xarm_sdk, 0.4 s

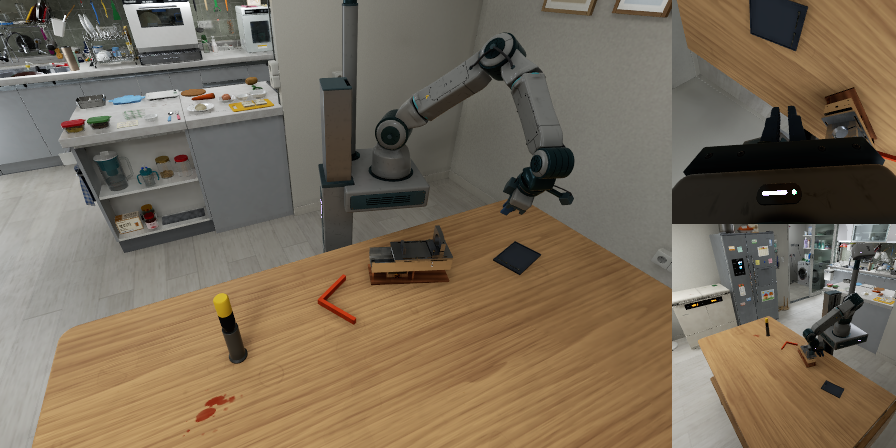R 309 -361 246, 2 48 -88, -58 -71 -40, 11. Base. Camera -274 -1138 811, 9 80 -59, 99 -12 -2
arm.set_servo_cartesian([308.7, -360.7, 245.8, -155.6, 15.5, -32.6])
arm.set_gripper_position(86)
base.move(0.0, 0.0, 0.0)

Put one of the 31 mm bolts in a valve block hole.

arm.set_servo_cartesian([373.4, -353.6, 188.2, -161.1, 37.4, -42.5])
base.move(0.2, 0.0, 0.0)
